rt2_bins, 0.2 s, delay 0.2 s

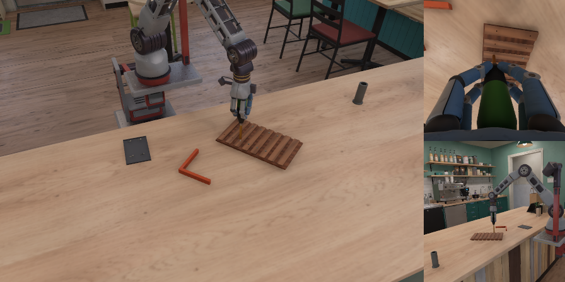R 836 210 161, 1 5 -100, -69 73 3, 7, tips 21 -10 145, 18 13 146, -18 13 145, -18 -12 145. Base. Camera 1757 -284 928, -70 28 -66, 38 93 0

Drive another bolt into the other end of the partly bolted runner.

0 128 129 127 128 128 128 255 128 128 128 128 128 128 128 128 128 128 128 128 128 128 128
